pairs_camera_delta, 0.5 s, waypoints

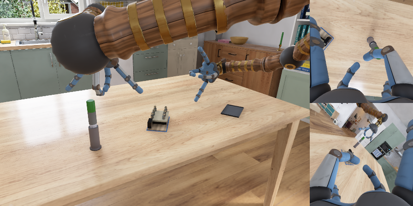R 226 -149 1238, -71 27 -65, -71 -27 65, 19, tips 0 -19 162, 146 0 157, 0 20 163, -146 0 158. L -199 -39 883, 0 92 38, -11 38 -92, 22, tips 0 21 163, 144 0 159, -1 -21 163, -144 0 160. Base. Camera 524, 0 -93 -38

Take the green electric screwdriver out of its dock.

R: position x=+0 y=+0 z=+0 grip=+1 thumb thumb_x=+0 thumb_y=+0 thumb_z=+0 index index_x=+0 index_y=+0 index_z=+0 middle middle_x=+0 middle_y=+0 middle_z=-1 ring ring_x=+1 ring_y=+0 ring_z=+0 | L: position x=-43 y=-7 z=-47 rotation rx=-0.3 ry=-6.1 rz=-2.2 grip=+1 thumb thumb_x=+0 thumb_y=-1 thumb_z=+0 index index_x=+2 index_y=+0 index_z=-1 middle middle_x=+0 middle_y=+0 middle_z=+0 ring ring_x=-3 ring_y=+0 ring_z=-3 | base forward=+0 left=+0 turn_left=+0.0
